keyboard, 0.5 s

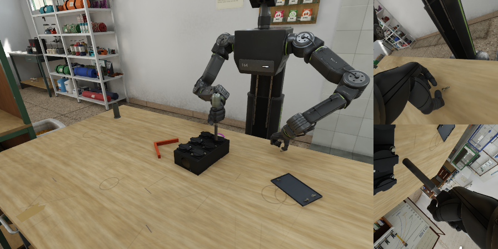R 66 360 813, -77 12 -63, 64 18 -75, 0, tips 30 53 86, 17 30 59, 5 26 62, -7 23 59, -18 23 58. L 414 558 892, 7 100 3, 35 1 -94, 4, tips 15 -27 91, 15 -51 92, 6 -37 62, -8 -34 55, -18 -33 50. Base. Camera 577, -2 42 91, 100 5 0

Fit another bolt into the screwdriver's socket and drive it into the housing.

L> d7 f9 w3 q1 x1
